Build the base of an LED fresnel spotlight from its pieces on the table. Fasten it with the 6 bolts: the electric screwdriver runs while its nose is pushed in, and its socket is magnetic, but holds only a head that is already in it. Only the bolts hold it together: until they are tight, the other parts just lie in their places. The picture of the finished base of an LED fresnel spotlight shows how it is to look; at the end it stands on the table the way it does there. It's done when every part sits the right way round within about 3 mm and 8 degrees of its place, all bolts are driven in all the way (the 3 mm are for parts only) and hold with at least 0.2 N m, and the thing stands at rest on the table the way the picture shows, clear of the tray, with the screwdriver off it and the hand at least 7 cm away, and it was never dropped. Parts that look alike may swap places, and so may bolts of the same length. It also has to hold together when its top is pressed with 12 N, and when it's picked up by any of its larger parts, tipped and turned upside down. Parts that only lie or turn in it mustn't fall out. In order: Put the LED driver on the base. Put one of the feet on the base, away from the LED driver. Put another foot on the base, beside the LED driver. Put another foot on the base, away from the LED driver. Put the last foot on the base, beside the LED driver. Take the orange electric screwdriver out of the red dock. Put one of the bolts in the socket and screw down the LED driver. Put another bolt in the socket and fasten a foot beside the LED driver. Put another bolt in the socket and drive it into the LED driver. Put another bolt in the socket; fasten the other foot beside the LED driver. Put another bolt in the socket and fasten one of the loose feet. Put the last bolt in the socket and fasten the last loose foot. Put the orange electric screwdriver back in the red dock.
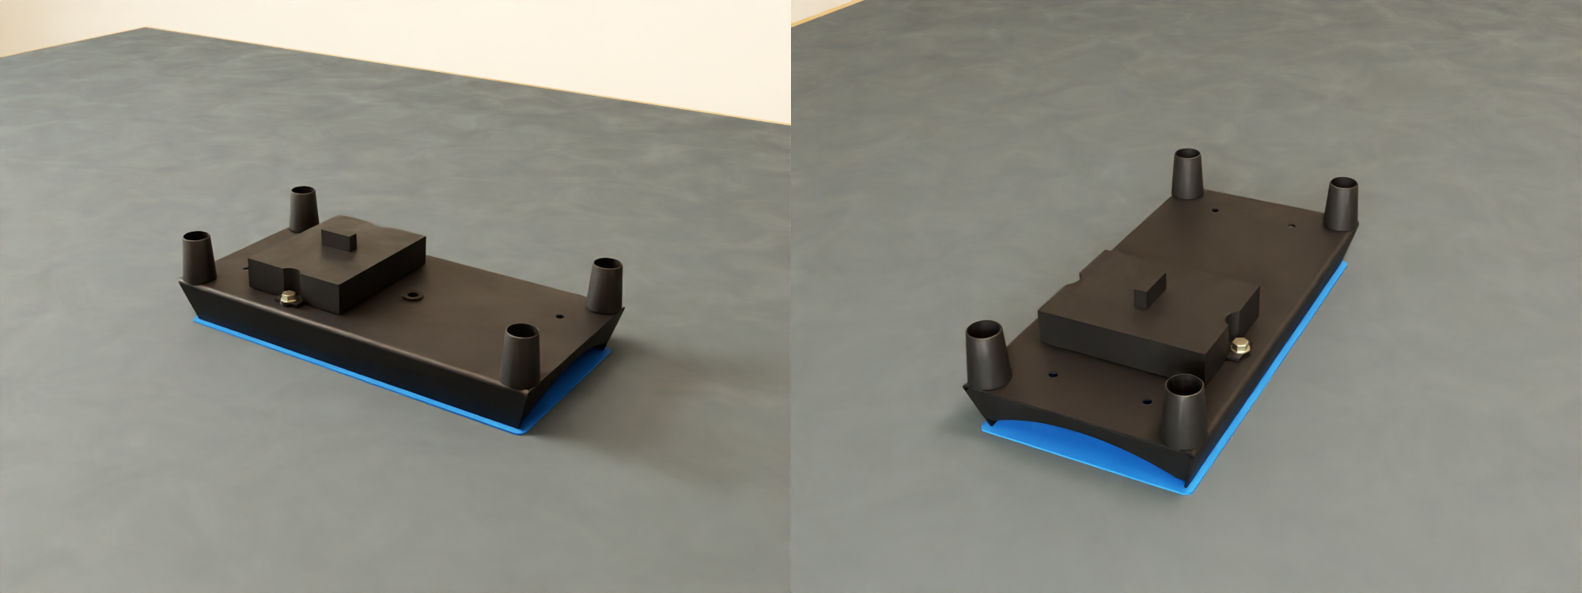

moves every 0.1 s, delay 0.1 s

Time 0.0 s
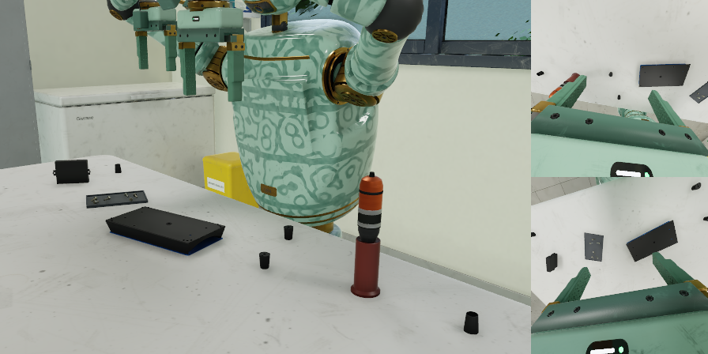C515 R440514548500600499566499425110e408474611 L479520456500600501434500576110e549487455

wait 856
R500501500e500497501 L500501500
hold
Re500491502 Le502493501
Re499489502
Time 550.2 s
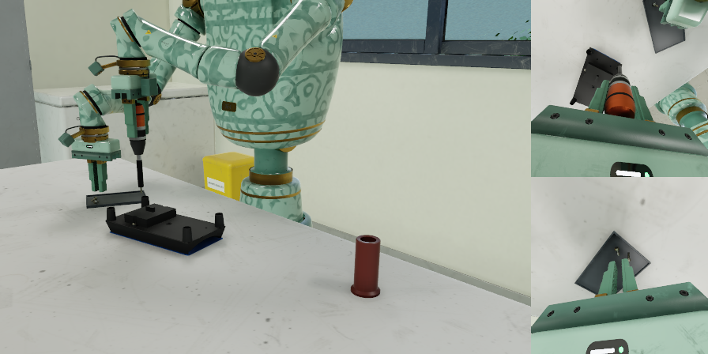C515 R397590563499600500405500531010e414534633 L432549532500600500533500595036e497513506

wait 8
L501499500
L502500499
L502502499
L503503499
L503503500
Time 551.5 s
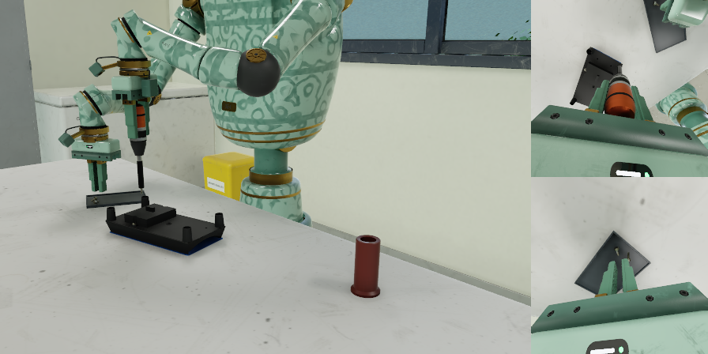C515 R397590563500600500405500531010e414534634 L432550531500600500533500595036e497514506

L503503500
L503503499
L502503500
L501504501
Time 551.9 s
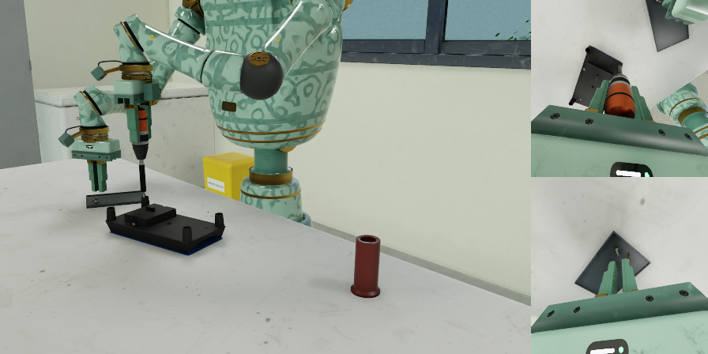C515 R397590563500600500405500531010e414534634 L434552531500600500533500595036e499515506

L501504501
L501504500
L500503500
L500504500
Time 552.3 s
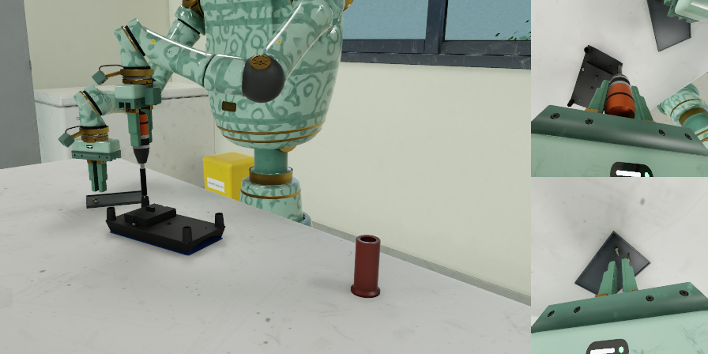C515 R397590563500600500405500531010e414534634 L434554531500600500533500595036e500517507

L500504500
L501505500
L501505500500500499500e501506505
L501505500
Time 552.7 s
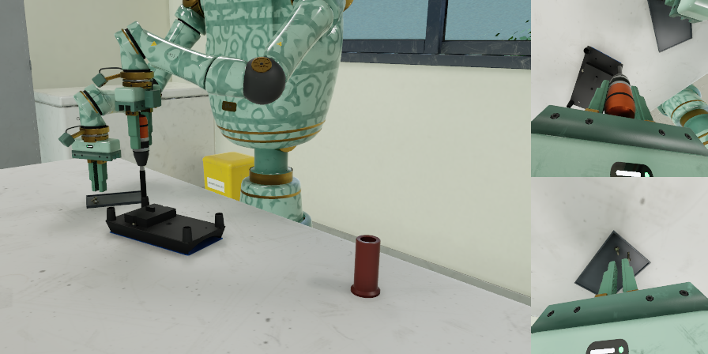C515 R397590563499600500405500531010e414534634 L434555531500600500533500595036e500517508

hold
R501499500 L501499501
L501499501
hold
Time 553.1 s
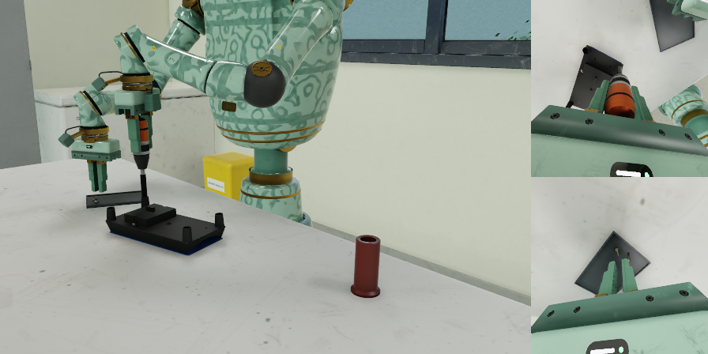C515 R397590563500600500405500531010e414534634 L434557531501600500533500594036e500519509

L500500500
hold
hold
L501499501
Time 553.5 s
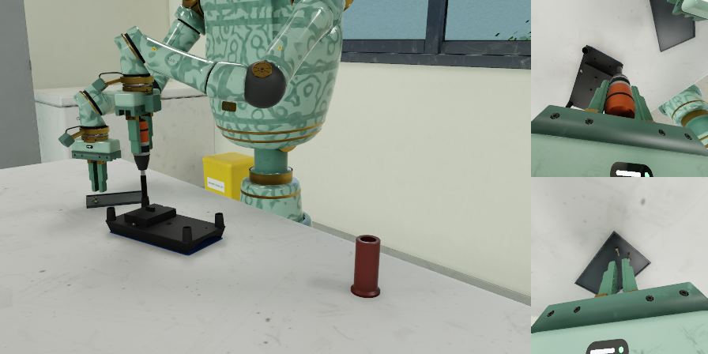C515 R397590563500600500405500531010e414534634 L434558531501600500533500594036e500519509

L500500500
L500500500
hold
hold
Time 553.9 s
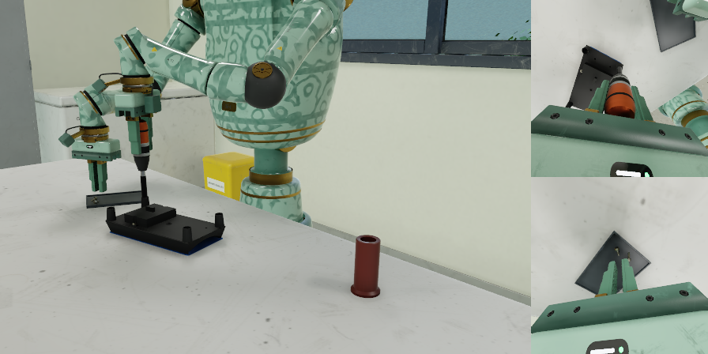C515 R397590563500600500405500531010e414534634 L434558531501600500533500594036e500520509

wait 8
L501500500
hold
L500501500
L500501501
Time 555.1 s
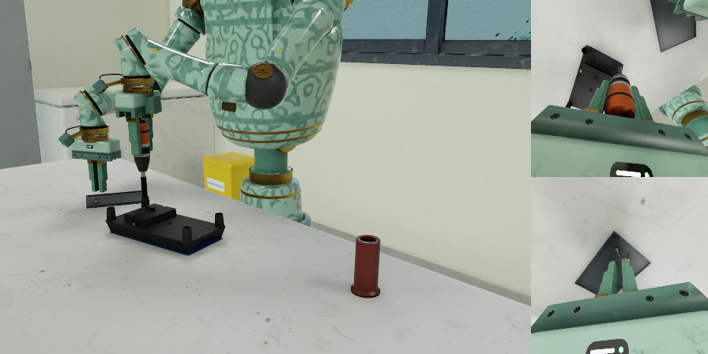C515 R397590563500600500405500531010e414534634 L434558531501600500533499594036e501520510

L500502501
L501502501
L501502500
L501503500
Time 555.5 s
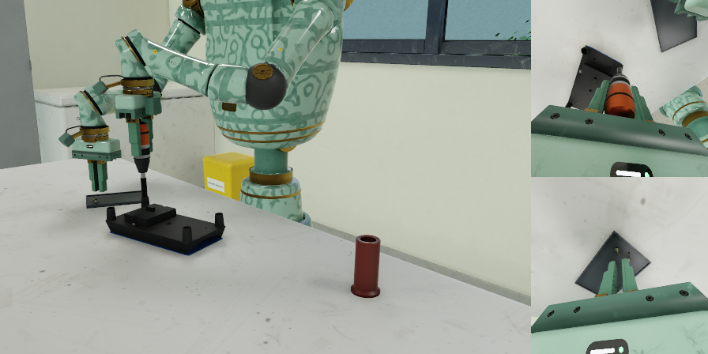C515 R397590563499600500405500531010e414534634 L434559531501600500533500594036e500520510

L501503500
L501504501
L501504501
L501504500
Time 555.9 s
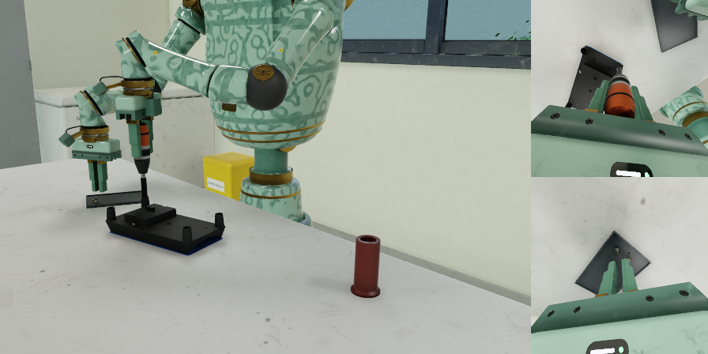C515 R397590563499600500405500531010e414534634 L434560531501600500533500594036e501521510

hold
L500504500
hold
hold
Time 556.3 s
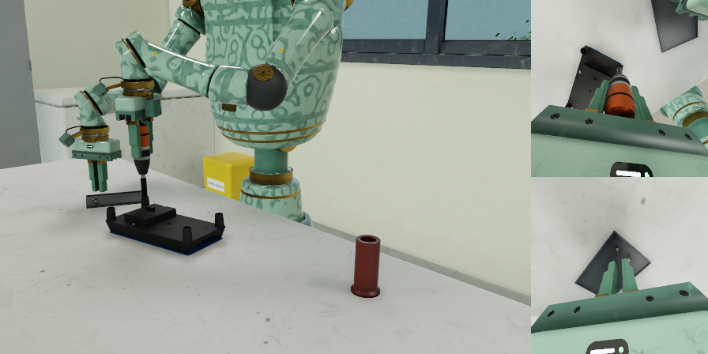C515 R398590563499600500405500531010e414534633 L434560531501600500533499594036e501521510

hold
hold
hold
hold
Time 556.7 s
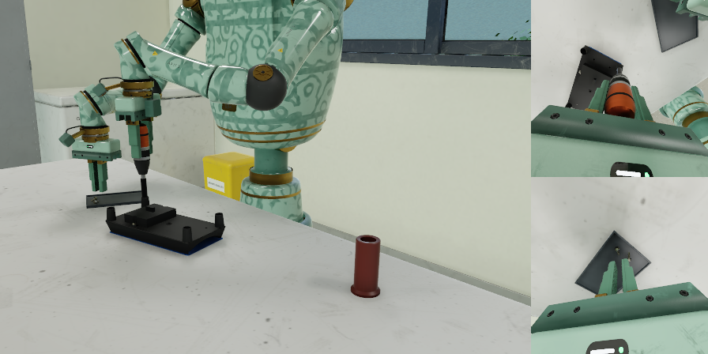C515 R398590563499600500405500531010e414534633 L434560531501600500533499594036e501521510

L501503500
hold
L501504500
hold
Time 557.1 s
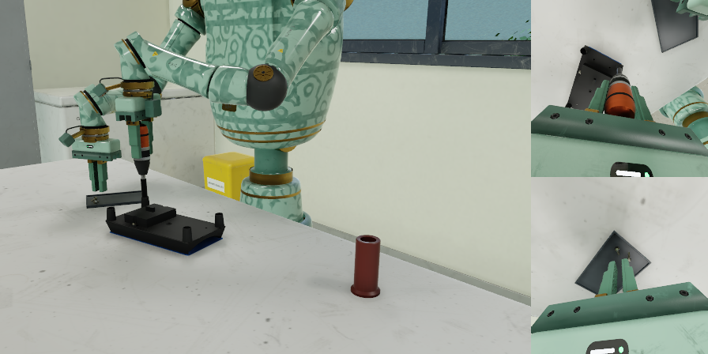C515 R397590563499600500405500531010e414534634 L434560531501600500533500594036e501521510

hold
L500504500
hold
hold
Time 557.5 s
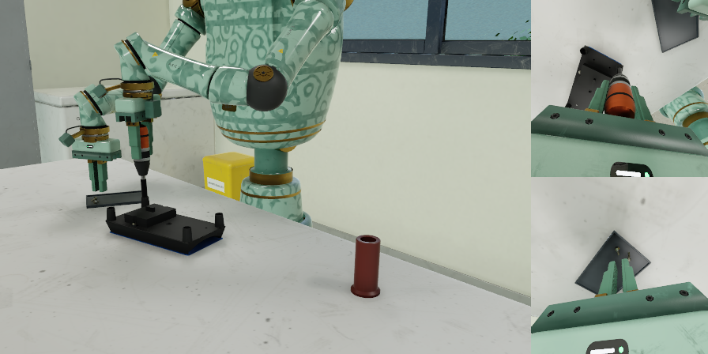C515 R398590563499600500405499531010e414534634 L434561531501600500533499595036e501521511

L501504500
hold
hold
hold
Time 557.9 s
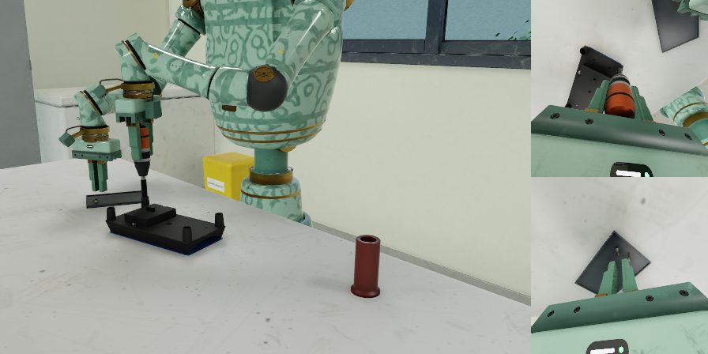C515 R398590563499600500405499531010e414534634 L434561531501600500533499595036e501521511

hold
hold
hold
hold
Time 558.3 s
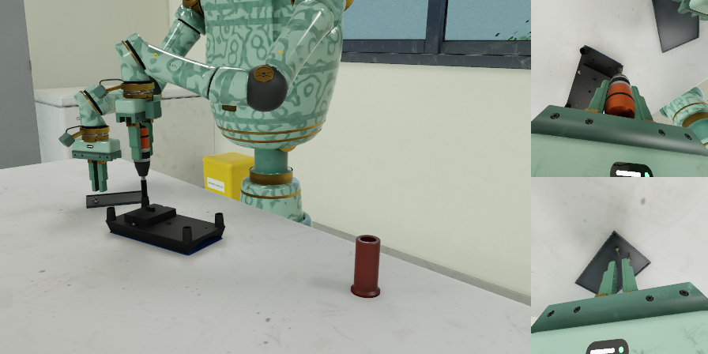C515 R398590563499600500405499531010e414534634 L434561531501600500532499595036e501521511

L500504500
hold
L501503500
hold
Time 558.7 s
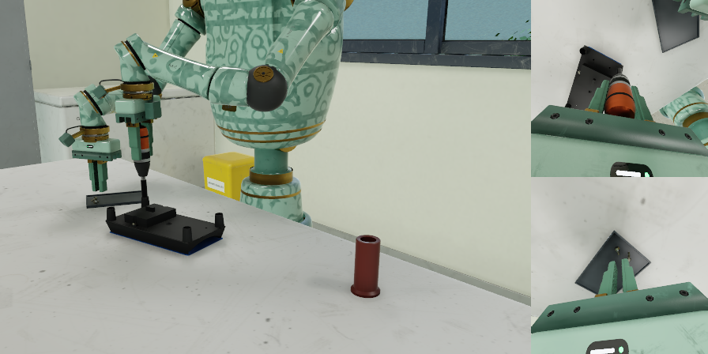C515 R398590563499600500405499531010e414534634 L434561531501600500533499595036e501521511

hold
hold
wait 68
L500502500
R499502498 L501500500
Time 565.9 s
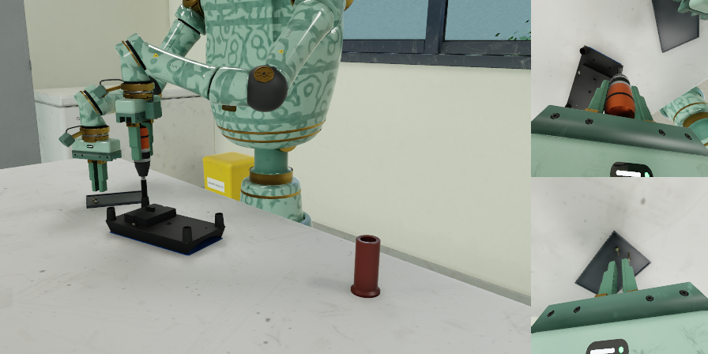C515 R397590563499600500405500531010e414534634 L434561531501600500533499594036e501522511

R498504496500499500500 L501496500
R498506496 L501490500
R499508497500499501500 L501485501
R500509499 L501480501
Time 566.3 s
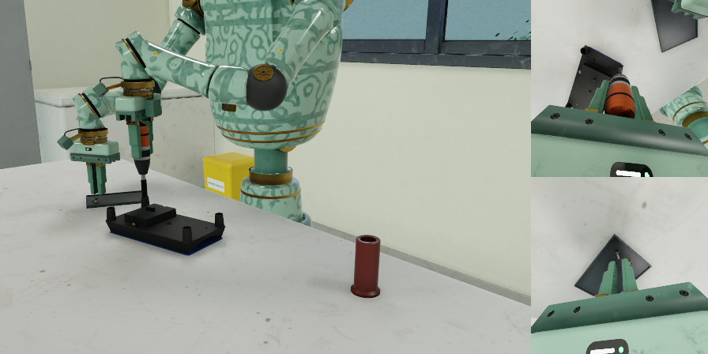C515 R397591562500600500405500530010e414533632 L434559531501600500533499595036e501520510

R500509500500499500500 L500482501
R500508500 L500486500
R501506500500500500500 L500491500
R501504500
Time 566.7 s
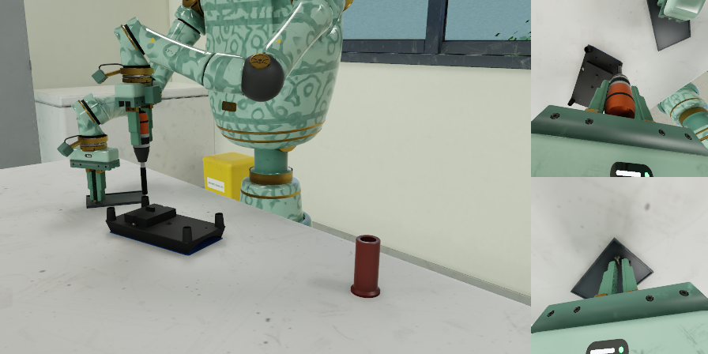C515 R397595561499600500404499529010e414533631 L434553531501600500533500594036e499515506

R501503500
hold
R501500501500500500490
hold
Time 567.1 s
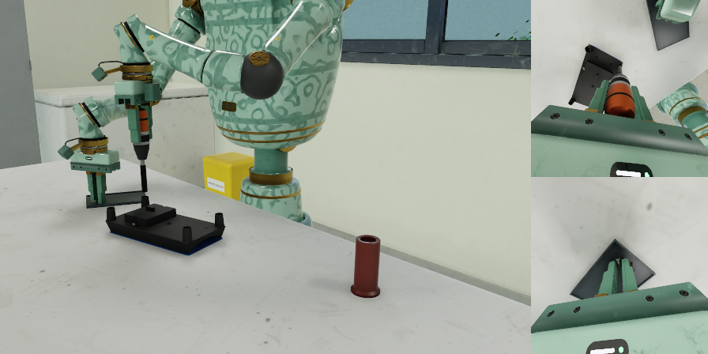C515 R397596561499600500405499530010e415534631 L434552531501600500533500595036e499515506

hold
hold
hold
hold
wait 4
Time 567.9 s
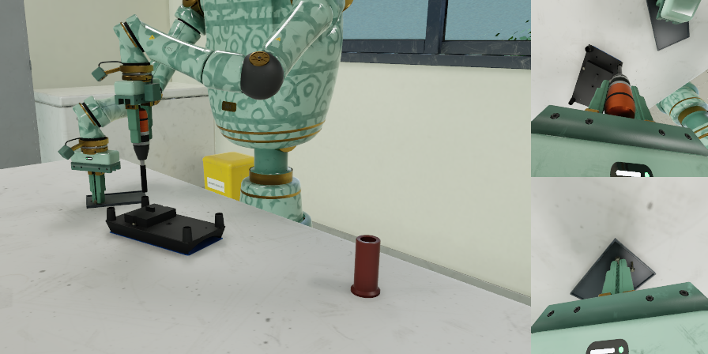C515 R397596561499600500404499530002e415534631 L434552531501600500533500594036e499515506

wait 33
R500498500 L501497502
R499494500e502502500 L503493507
R499486500 L506487513
R500477501 L510479521e496488494
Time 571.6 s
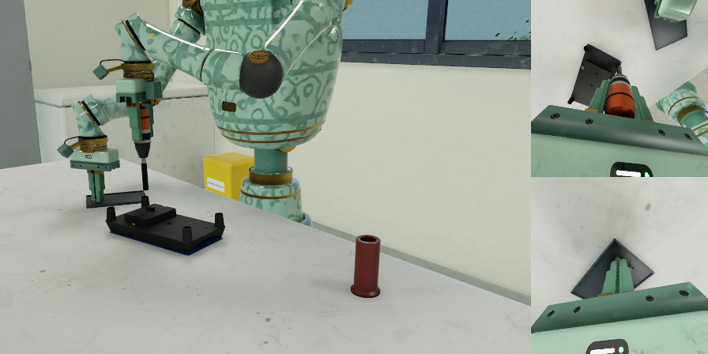C515 R397595561499600500405499530002e415534631 L435550533501600500533500594036e499514505

R499471501 L513474527
R501469500 L515473531
R501469500 L515479529500501500500
R501469500 L513488525
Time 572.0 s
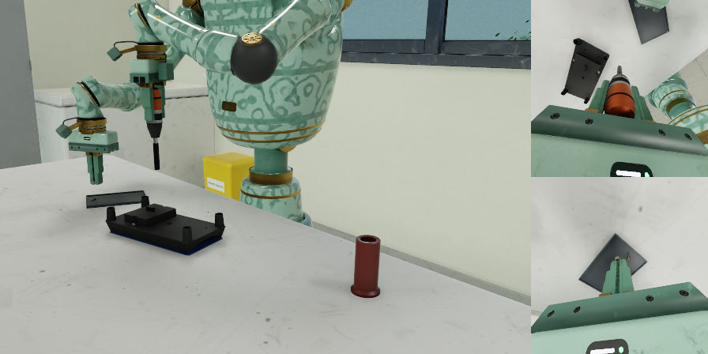C515 R397583561499600500405499530002e413533632 L440540544500600499533500594036e496507502

R501469500 L510496518
R501468500500501499500 L505502511
R501470501500506498500 L502504505
R502473500498515496500
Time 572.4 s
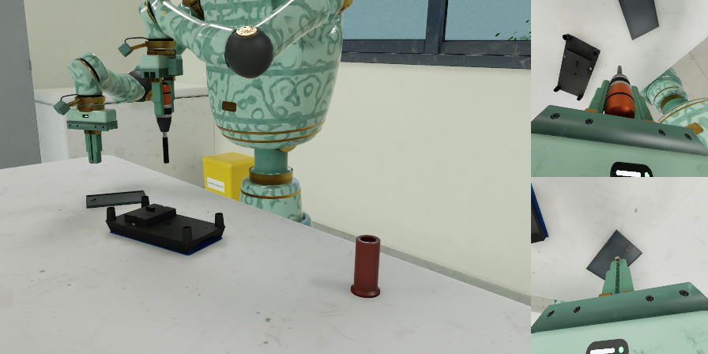C515 R397569561499600499405500531002e410530631 L444540550501600500534500594036e494504502

R504478499497525494500e492495502
R506481499496535492500
R508485499496542490500
R511488499496543488500e498500511
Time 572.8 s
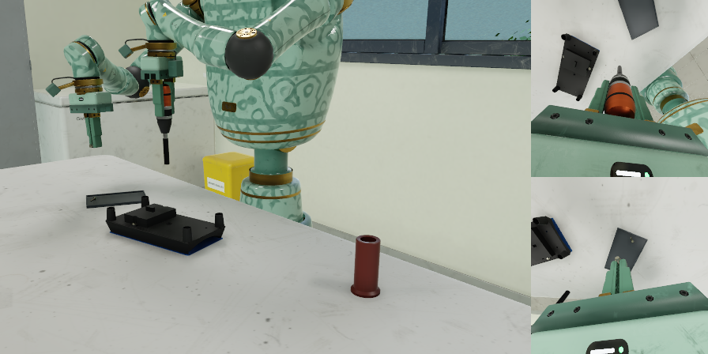C515 R398560561507599493426510567002e406527633 L444540551501600500533500594036e494505502

R514491499497544486500
R516494500499544485500
R518498500500542484500e506508513
R518501500501542483500
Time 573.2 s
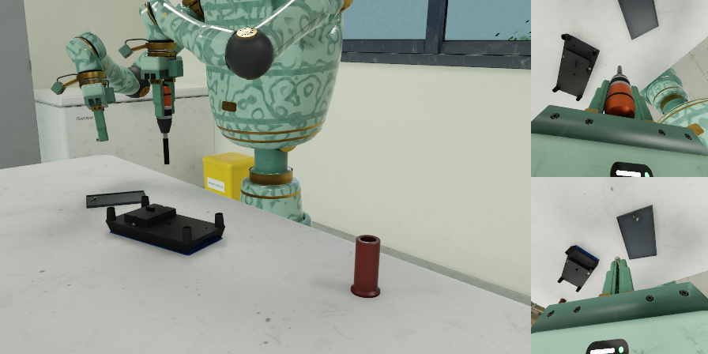C515 R404557560518596481485522596002e405528638 L444540551501600500533500594036e494505502

R517503500502542481500
R516505500503541480500e513512514
R517506500504540479500
R517507499505540477500
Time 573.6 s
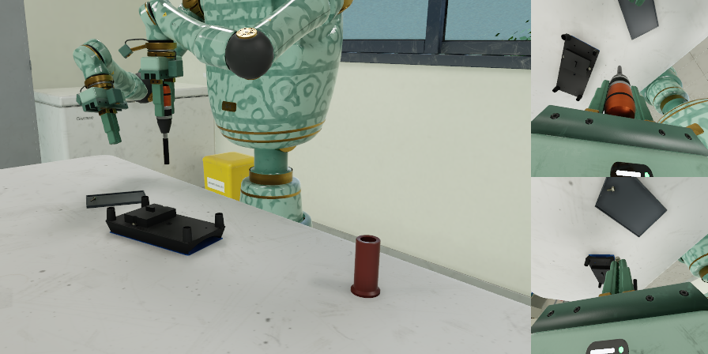C515 R411559560529590469549514586002e409532644 L444540551501600500533500594036e494505502

R516508499507539476500e517512512
R516508499508537475500
R515508499509536474500
R515508499509535473500e519511510
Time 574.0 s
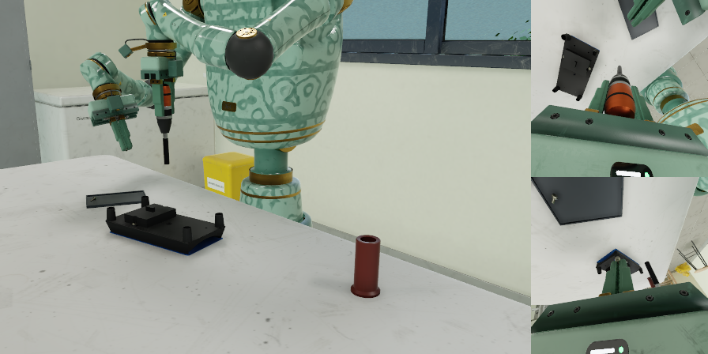C515 R418563560539582458587482545002e416537649 L444540551501600500533500594036e494504502

R515509499510534472500
R516509499512533471500
R515508499513531469500e520508507
R514508498513530468500
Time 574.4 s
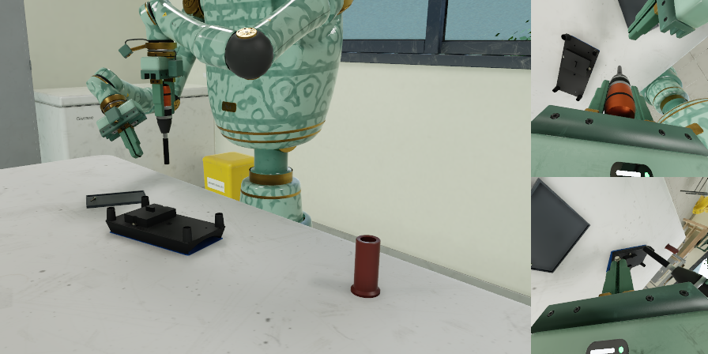C515 R425566559548571448581442495002e424541653 L444540551501600500533500594036e494504502

R514509498514529468500
R513509498515527468500
R513510497516526466500e517506503
R513509496516525465500
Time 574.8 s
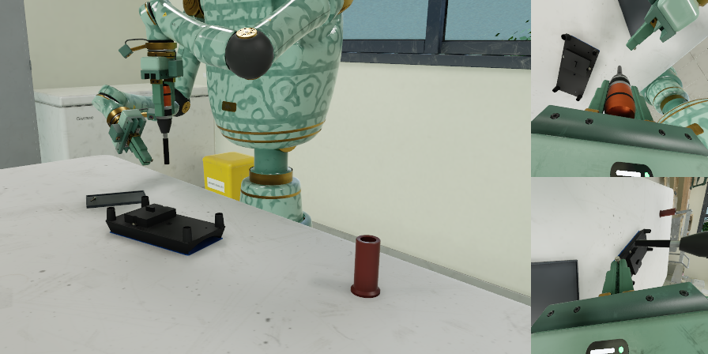C515 R430570558555558440535418454002e431544656 L444540551501600500533500594036e494504502

R512509496517523464500
R512509496518521464500e513503499
R512509496519520463500
R512509496519518463500
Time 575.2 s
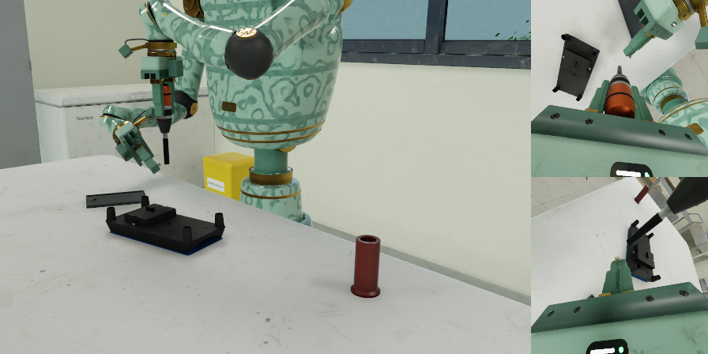C515 R435574556561542433473431432002e438546655 L444540551501600500533500594036e494504502

R509507497516513469500
R504503499508507484500
R501501500
hold
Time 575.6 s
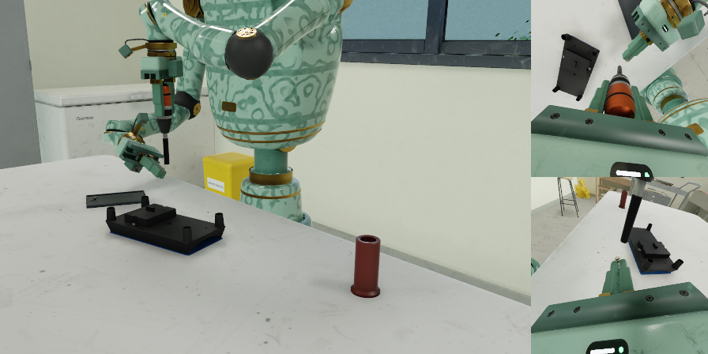C515 R438577555563532429442459430002e440547655 L444540551501600500533500594036e494504502

hold
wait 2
R501500500502501497500
R505502497509505483500e503501496 L500498500
R510504494514509472500
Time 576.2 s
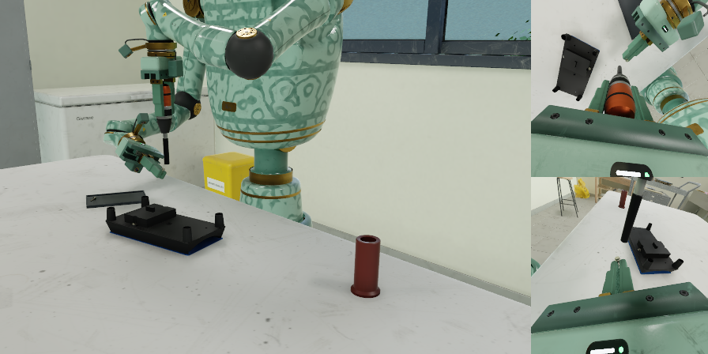C515 R439577555563532429441461430002e440547655 L444540551501600500533500594036e494504502

R512503491513509474500 L500498499
R512500491510506482500
R510498492505503491500
R507497494
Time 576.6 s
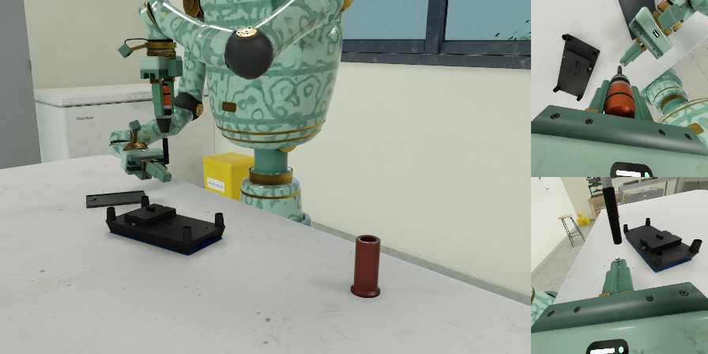C515 R443578552564523427425497433002e442547652 L443540550501600500533500594036e494504502

R504498497
R501499499500500500500
hold
hold
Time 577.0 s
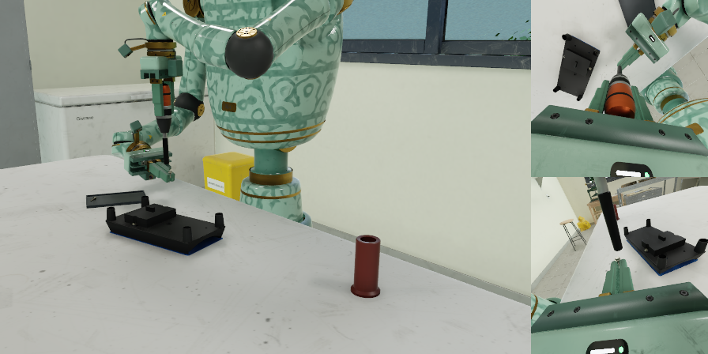C515 R445578550564522427425500434002e443547651 L443540550501600500533500594036e494504502

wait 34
R499498500
R498495500
R497493500
R497493500
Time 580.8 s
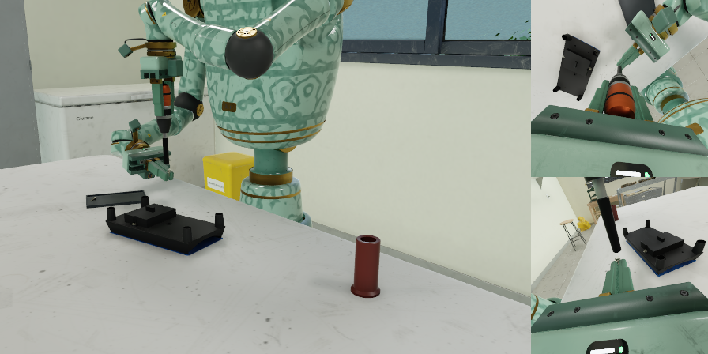C515 R444576550564522427425500434002e442547652 L443540550501600500533500594036e494504502

R498493500
R499493500
R500495501
R500496501
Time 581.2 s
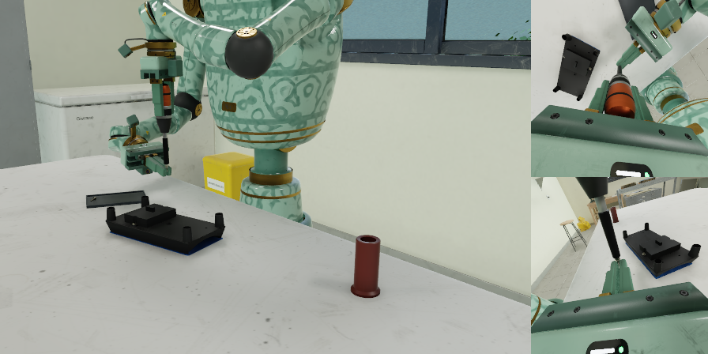C515 R443574550564522427425500434002e441547652 L443540550501600500533500594036e494504502

R500496501
R500496500
R500496500
R500496500
